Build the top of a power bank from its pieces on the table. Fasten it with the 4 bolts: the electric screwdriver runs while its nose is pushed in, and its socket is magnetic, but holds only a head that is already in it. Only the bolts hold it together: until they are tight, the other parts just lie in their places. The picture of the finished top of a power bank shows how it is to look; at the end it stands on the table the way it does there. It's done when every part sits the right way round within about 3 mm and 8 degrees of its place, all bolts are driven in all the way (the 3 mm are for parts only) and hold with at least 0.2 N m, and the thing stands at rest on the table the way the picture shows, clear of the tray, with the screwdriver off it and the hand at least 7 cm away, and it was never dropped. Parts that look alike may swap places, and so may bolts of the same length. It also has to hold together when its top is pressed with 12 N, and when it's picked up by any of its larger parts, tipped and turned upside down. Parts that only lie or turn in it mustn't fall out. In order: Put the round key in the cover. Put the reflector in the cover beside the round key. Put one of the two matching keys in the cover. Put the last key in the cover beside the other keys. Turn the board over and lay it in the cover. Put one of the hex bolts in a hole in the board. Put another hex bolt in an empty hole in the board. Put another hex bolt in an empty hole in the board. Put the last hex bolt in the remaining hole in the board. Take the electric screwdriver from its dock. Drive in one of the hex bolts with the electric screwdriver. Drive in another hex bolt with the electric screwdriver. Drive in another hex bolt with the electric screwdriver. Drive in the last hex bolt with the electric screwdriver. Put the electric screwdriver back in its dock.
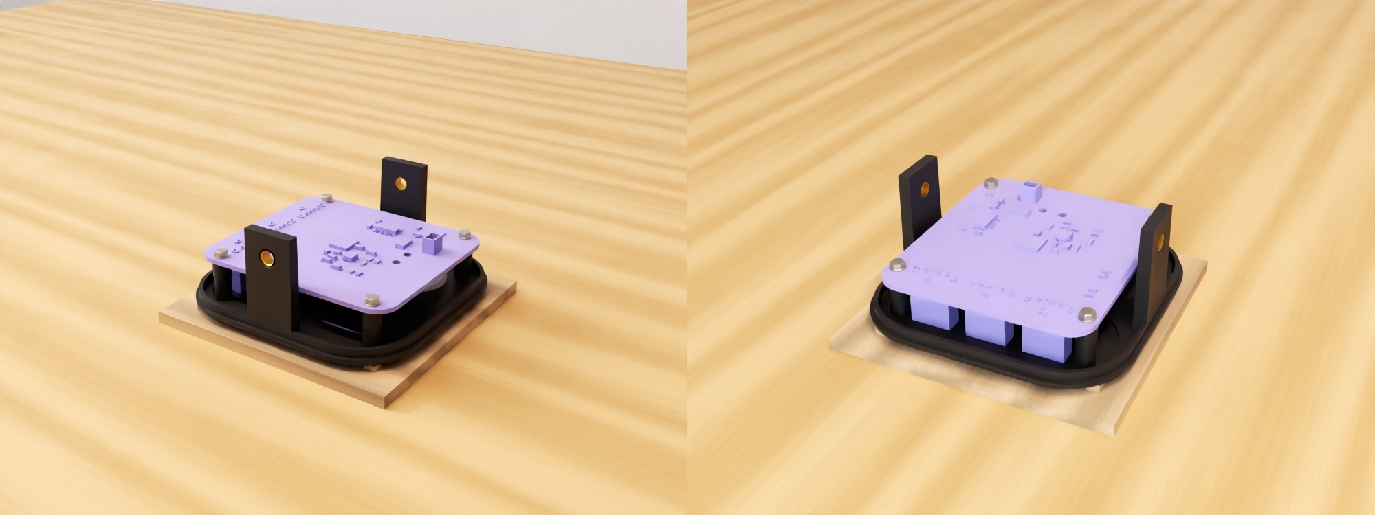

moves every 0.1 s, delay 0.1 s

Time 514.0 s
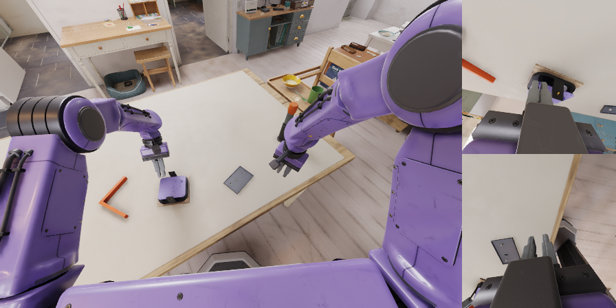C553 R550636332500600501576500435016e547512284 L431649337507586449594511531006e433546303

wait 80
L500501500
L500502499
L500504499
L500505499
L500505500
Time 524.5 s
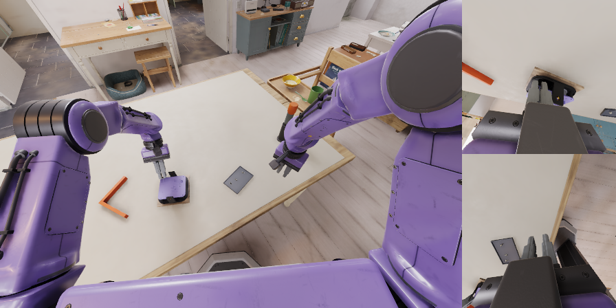C553 R550636332500600501576500435016e547512284 L431652337507586449594511532006e432548304

Le495501500
hold
hold
hold
hold
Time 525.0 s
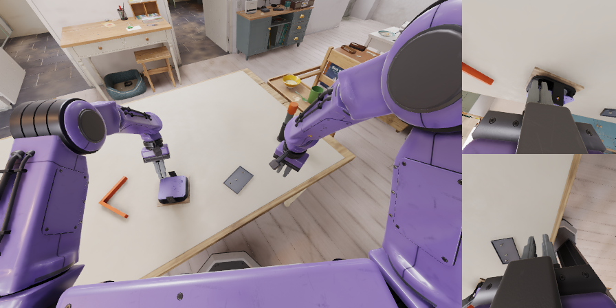C553 R550635332500600501576500435016e547512284 L431651337507586449594511532006e431548304

hold
hold
hold
hold
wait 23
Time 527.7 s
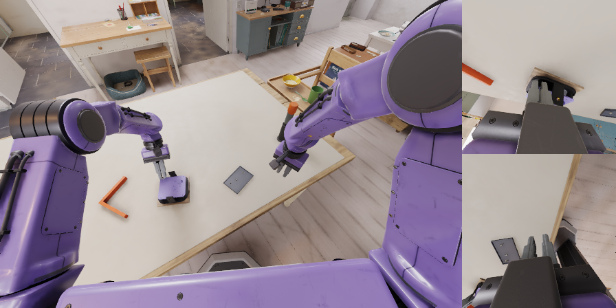C553 R550635332500600501576500435016e547512284 L431652337507586449594511532006e431548304

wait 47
L500500499
L500501499
L499501498
hold
L500501499
L501501499
hold
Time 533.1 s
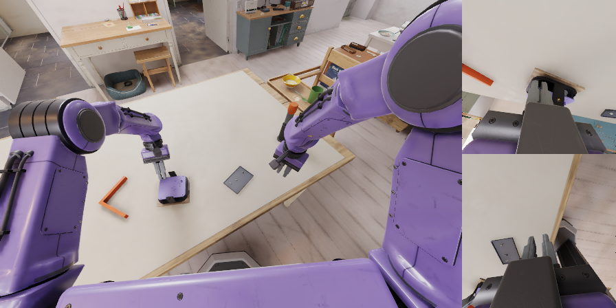C553 R550635332500600501576500435016e547512284 L431652336507586449594511532006e431548303

L502501500
L501501501
hold
L500502501
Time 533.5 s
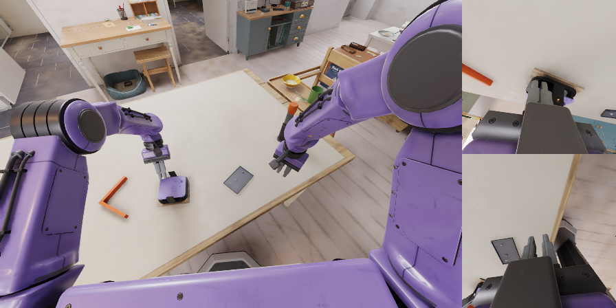C553 R550635332500600501576500435016e547512284 L431652337507586449594511532006e431548304

L499502501
hold
L499501500
hold
L499502499
hold
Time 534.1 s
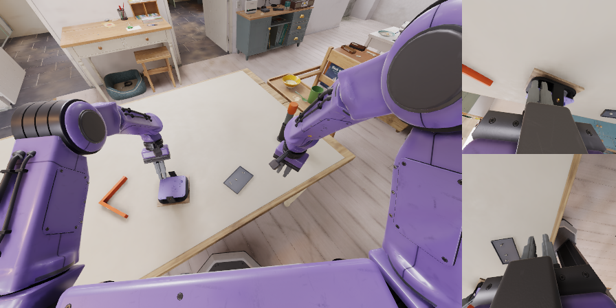C553 R550635332500600501576500435016e547512284 L431652337507586449594511532006e431548304

hold
L500502500
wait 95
L500502500500500500514
L500502500500500500506
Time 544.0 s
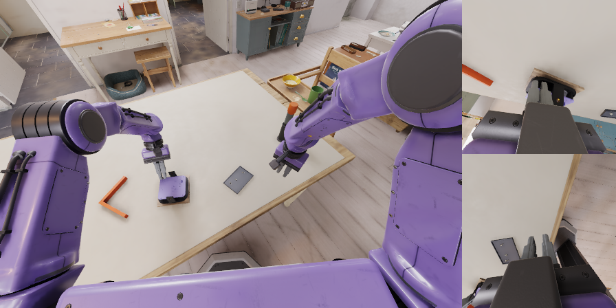C553 R550635332500600501576500435016e547512284 L431652337507586449594511532019e431548304

hold
hold
hold
hold
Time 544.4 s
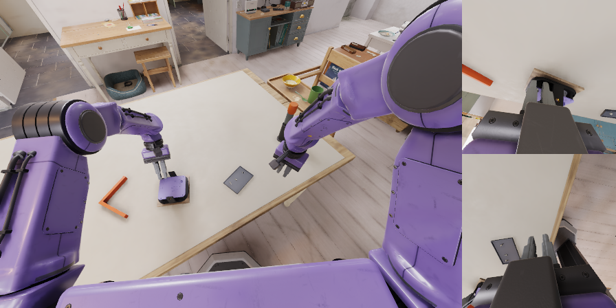C553 R550635332500600501576500435016e547512284 L431652337507586449594511532012e431548304

hold
hold
hold
hold
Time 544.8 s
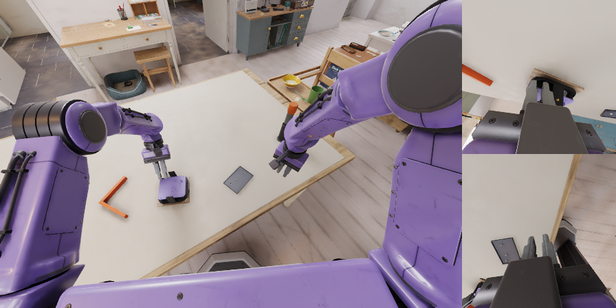C553 R550635332500600501576500435016e547512284 L431652337507586449594511532012e431548304

hold
hold
hold
hold
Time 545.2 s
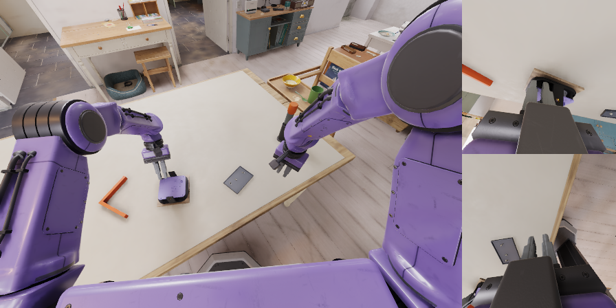C553 R550635332500600501576500435016e547512284 L431652337507586449594511532012e431548304

hold
hold
hold
hold
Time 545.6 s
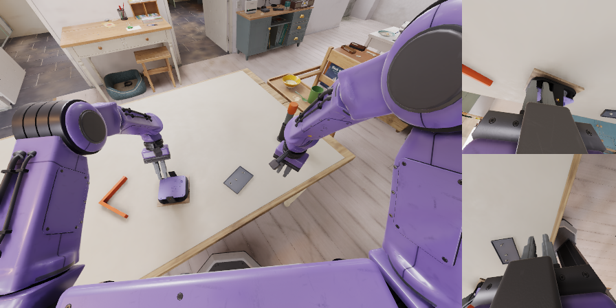C553 R550635332500600501576500435016e547512284 L431652337507586449594511532012e431548304

hold
hold
hold
hold
